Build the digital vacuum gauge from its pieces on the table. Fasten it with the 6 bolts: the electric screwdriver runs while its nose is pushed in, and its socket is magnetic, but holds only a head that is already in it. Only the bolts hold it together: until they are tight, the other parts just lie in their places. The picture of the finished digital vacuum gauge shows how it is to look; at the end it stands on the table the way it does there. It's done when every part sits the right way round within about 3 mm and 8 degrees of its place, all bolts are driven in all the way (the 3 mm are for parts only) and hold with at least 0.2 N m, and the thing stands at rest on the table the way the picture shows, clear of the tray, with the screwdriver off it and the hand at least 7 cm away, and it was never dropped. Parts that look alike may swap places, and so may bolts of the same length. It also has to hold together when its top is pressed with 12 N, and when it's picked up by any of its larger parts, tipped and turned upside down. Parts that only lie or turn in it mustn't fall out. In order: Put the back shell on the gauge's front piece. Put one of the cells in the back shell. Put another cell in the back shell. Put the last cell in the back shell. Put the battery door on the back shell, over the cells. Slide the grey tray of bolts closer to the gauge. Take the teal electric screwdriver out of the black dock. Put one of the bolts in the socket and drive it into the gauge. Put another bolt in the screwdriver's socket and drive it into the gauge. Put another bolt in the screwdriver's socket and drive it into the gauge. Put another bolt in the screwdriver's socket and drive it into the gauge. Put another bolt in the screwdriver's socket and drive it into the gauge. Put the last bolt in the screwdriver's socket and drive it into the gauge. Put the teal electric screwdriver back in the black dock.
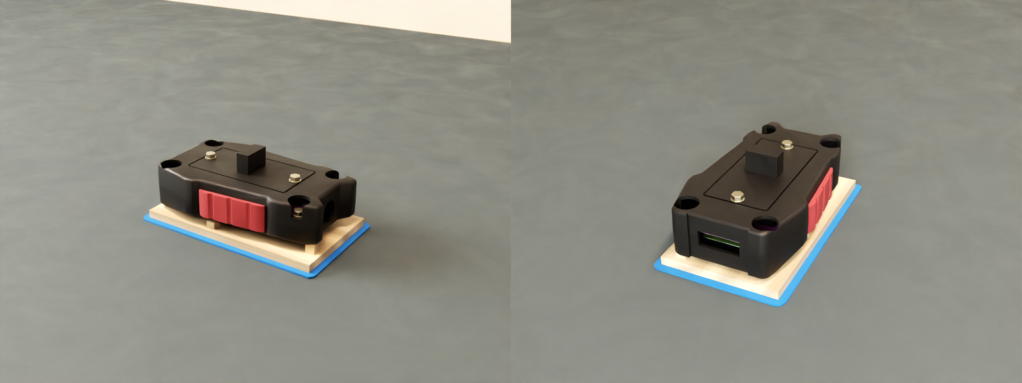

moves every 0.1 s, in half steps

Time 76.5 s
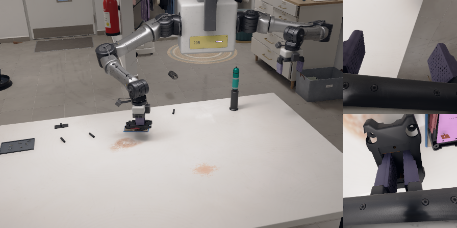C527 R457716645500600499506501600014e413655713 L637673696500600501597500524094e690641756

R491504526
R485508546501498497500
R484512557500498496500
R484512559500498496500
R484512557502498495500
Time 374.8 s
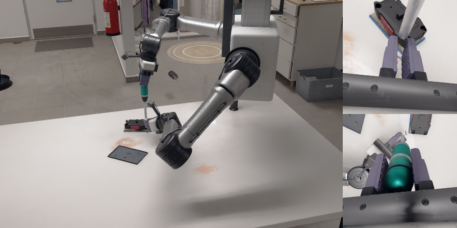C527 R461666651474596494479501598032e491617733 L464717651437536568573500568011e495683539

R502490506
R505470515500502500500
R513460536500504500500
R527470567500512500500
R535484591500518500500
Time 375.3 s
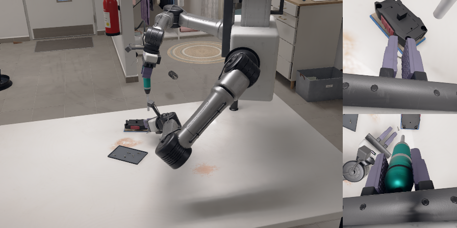C527 R465660662474596495485501599032e495614741 L464717651437536568573500568011e495683539

R536490602500522500500
R533490606502526499500e564492586
R534488607502528499500
R536488607500528500500 L498500501
R538490608500528500500
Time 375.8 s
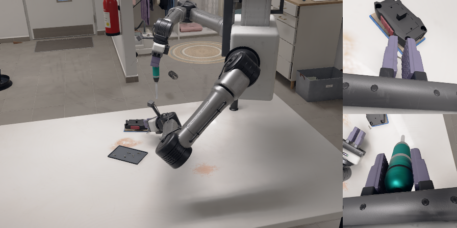C527 R474658690473596502509501600032e513613764 L464717651437536568573500568011e496683539

R538488608500530500500e589498570
R537486604499530498500
R536486602501530497500
R537488600502528499500
R537488600500526500500
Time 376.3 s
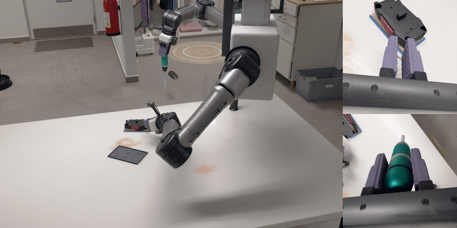C527 R484654718475596509535501594032e537614780 L464717651437536568573500568011e496683539

R537488600500524500500
R533488590500520500500
R525490572502514499500
R514494548502508499500
R505498522
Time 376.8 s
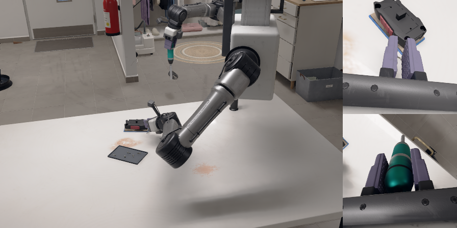C527 R491653737477597512547500588032e558618788 L464717651437536568573500568011e496683539

R501498506
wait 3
R500498500
hold
hold
L500492500
L498474501497496497500
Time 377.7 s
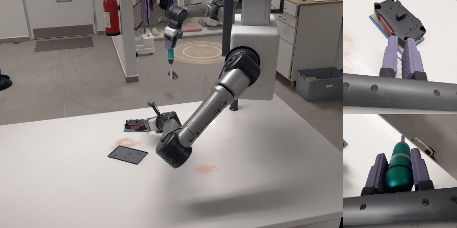C527 R491653737477596512547500588032e559618788 L464715651437537568573500568011e496682539

L496464502492484491539
L494472502482468479500
L494486502476456469500
L496492502476450465500
L499496503477450462500
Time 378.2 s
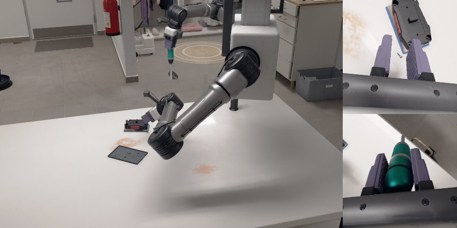C527 R491653737477596512547500588032e559618788 L463710651430562536545499589029e488681551

L500500504480448459500
L501502506486448458500
L501504506491448458500
L502506506494448457500
L503506507498450455500
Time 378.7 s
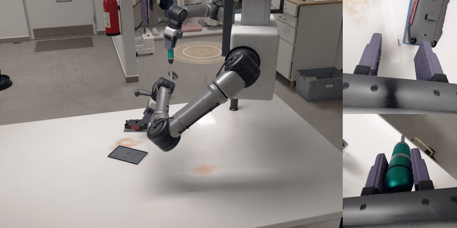C527 R491653737477596512547500588032e559618788 L463711653453588501499499600050e486685570

L504508509501450456500e505512550
L504512509506450458500e490494533
Re503494501 L503516507508456464500e482482514
L501520502509468474500e485482500
L503520501504480485500e491488495
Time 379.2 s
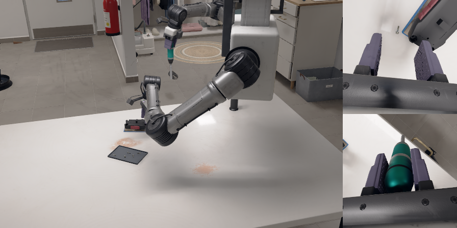C527 R490652737477596512547500588032e559617788 L464715654484599494462500593050e484684577

hold
L501504502501498497500
hold
hold
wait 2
L500500500
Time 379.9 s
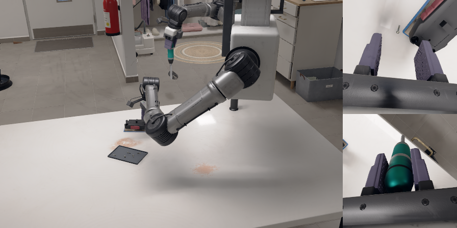C527 R491653737477596512547500588032e559617788 L464716654486599494460500592050e484683577

hold
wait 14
L499500498500498500494
L497500497500488500500e491488495
L492502497501476497500e488484497
L489502496503464497500
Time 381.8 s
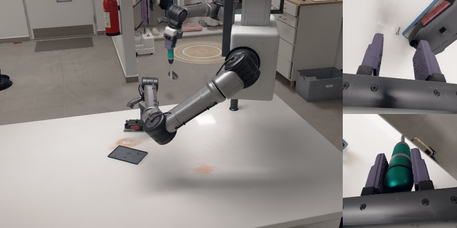C527 R490653737477596512547500588032e559617788 L463717654488599493449500586044e483681576

L491504495503458497494e497494497
L495506498505454496500e495490498
L492504497505454496494
L492502497505454496500
L493502499505456496494e498500501
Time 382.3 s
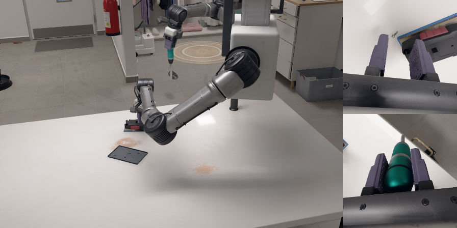C527 R491653737477597512547500588032e559617788 L461718652495600494418499557029e483682576

L494504501503456497500e495494498
L488502498504454498494
L491504500506454498500
L493506499506456498494
L493506499506458499500
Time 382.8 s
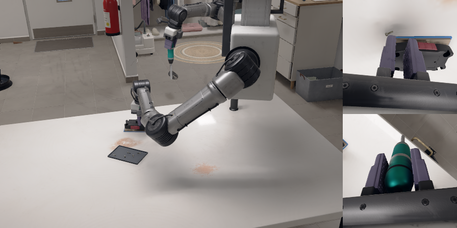C527 R491653737477596512547500588032e559617788 L458719652499600497402500519015e484683576

L492512497504464500494
L491528495502478499500
L494542496500490500497
L497546497
L497540499500500500497
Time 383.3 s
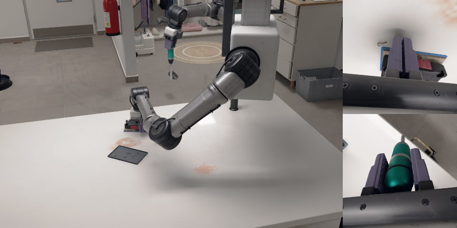C527 R491653737477596512547500588032e559617788 L457728651500600498400500505000e487687576

L498522501
hold
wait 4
L498500501
L498504501
L501508502
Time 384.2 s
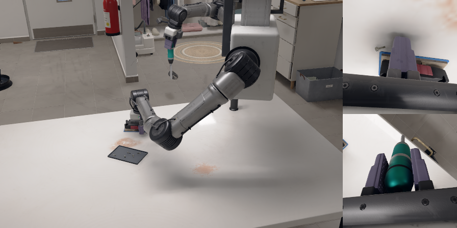C527 R491653737477596512547500588032e559617788 L456730651500600498400500505000e488688576

L503512501
L503510501
L506506499
L510502498
L512500497
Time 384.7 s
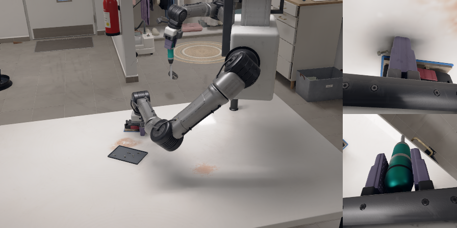C527 R490653737477596512547500588032e559617788 L458732651500600498400500505000e489689575

L511498500
L511498500
L511500500
L512502497
L512502497
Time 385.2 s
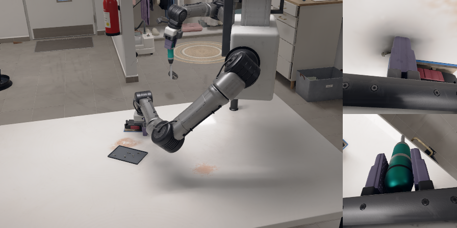C527 R491653737477596512547500588032e559617788 L461732651500600498400500505000e490690574

L512502497
L510502498
L511500500
L513500499
L512500497
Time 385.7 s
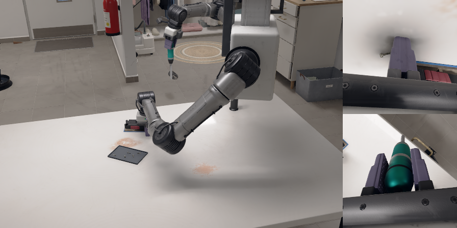C527 R491653737477596512547500588032e559617788 L464732650500600498400500505000e491691573

L509500496
L508500499
L511502500
L511500500
L513500499
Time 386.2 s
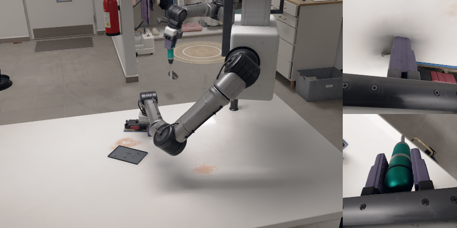C527 R490652737477596512547500588032e559617788 L467732649500600498400500505000e492692572

L513500499
L508500499
L504500500
hold
hold
hold
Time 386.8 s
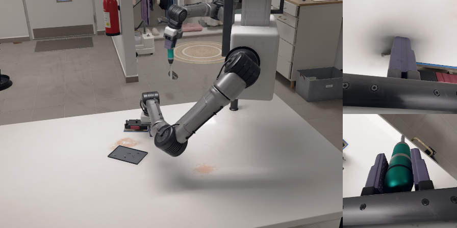C527 R491653737477596512547500588032e559617788 L469732649500600498400500505000e493692571

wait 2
L500490500
L500474500
L498466501
L500468500
L503476501
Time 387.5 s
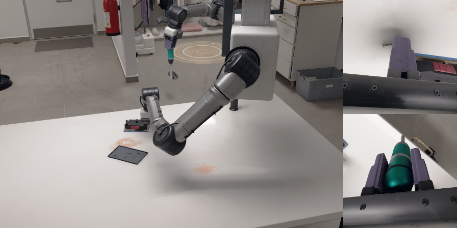C527 R490653737477596512547500588032e559617788 L469726649500600498400500505000e491691571

hold
L498498501
hold
hold
L500500500
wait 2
L500490500500502500500
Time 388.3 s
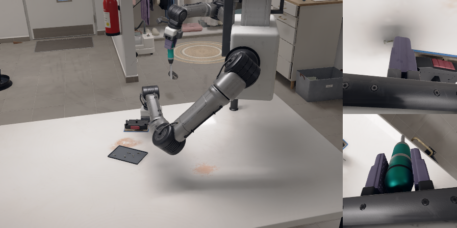C527 R491653737477596512547500588032e559617788 L469724649500600498400500505000e491691572

L498472501500506500500e481482497
L498462501498516501540e465460495
L500470500496532502540e457448492
L503482501496546502540
L503488501494550501540
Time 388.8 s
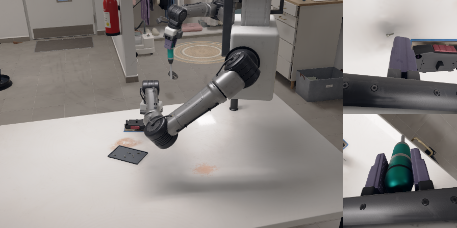C527 R490653737477596512547500588032e559617788 L469718649498600496404499527000e483682570

L503488503494550501540
L502488504494550502540
L502490504495550504534
L504490505495550504500
L507492506497550503500
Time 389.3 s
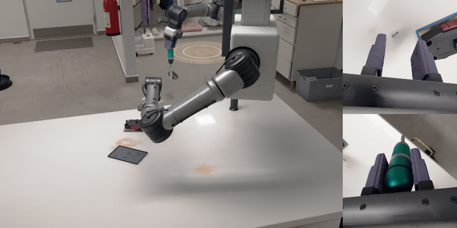C527 R490653737477596512547500588032e559617788 L470715650493599493426499567044e479676572

L506494508497550503500
L505500507495550504500
L503504507497550503500
L502512506497544503500
L502520504500530504500
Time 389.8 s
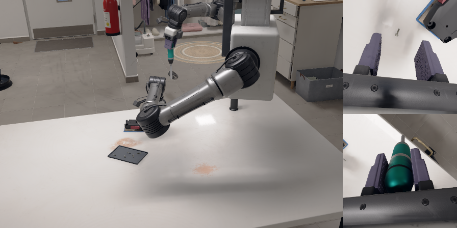C527 R491653737477596512547500588032e559617788 L472715652486599495464500593051e476671572

L502518504501516502500
L501510502500506500500
hold
hold
L500500500500500500500
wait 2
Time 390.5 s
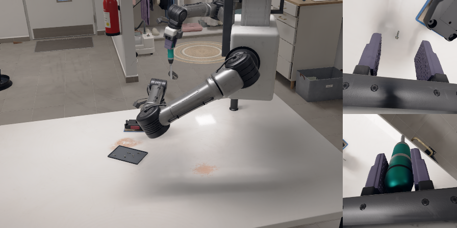C527 R491653737477596512547500588032e559617788 L472718653485599496471500596051e476672572

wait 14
L498500501500498500460
L498500501500486500460
L498498501501468497460
L499498498503448497500
L499498498502434495468
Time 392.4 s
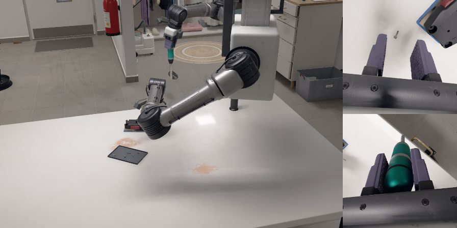C527 R491653737477596512547500588032e559617788 L471718652488599494450499587033e478674573

L499498498504428494500
L500498500505426496500
L500498500506424498500e506508499
L498498501506424498500e498498496
L496500500506426498500
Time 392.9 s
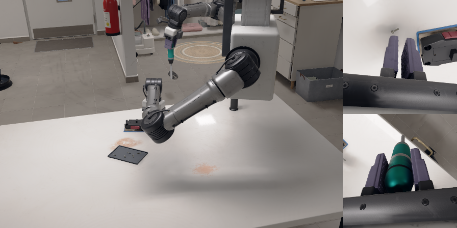C527 R491653737477596512547500588032e559617788 L471717652497600493406499535010e480678573

L497502499506426498500
L498502501506424499500
L498502501507424501500e515518494
L496502502507426501500e507506491
L496502500506426504500
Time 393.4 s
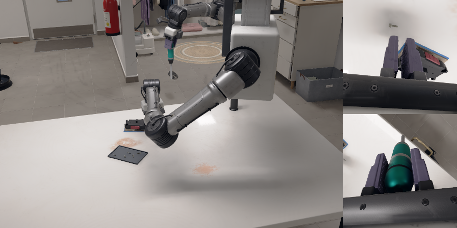C527 R491652737477596512547500588032e559617788 L470718652500600498406500466010e484683572

L496504502506424504500
L501504502506424504500
L499504503504426505500
L496504502504426505500e519522505
L497506499502424506500e506506499
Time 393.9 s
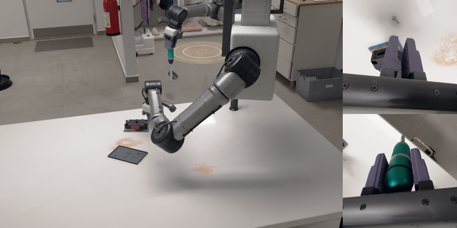C527 R491653737477596512547500588032e559617788 L470719652496600502450500414010e490690573

L499506498502424506500
L497504499501426508500e507508506
L500506500501430506500e500502504
L497514499500446504500
L495524498500466504500
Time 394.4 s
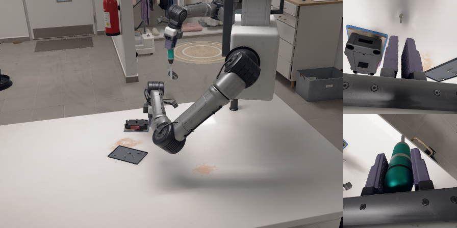C527 R490653737477596512547500588032e559617788 L470721651490599498511499401010e491691574

L499534498501484502500
L501538497
L501528497
hold
hold
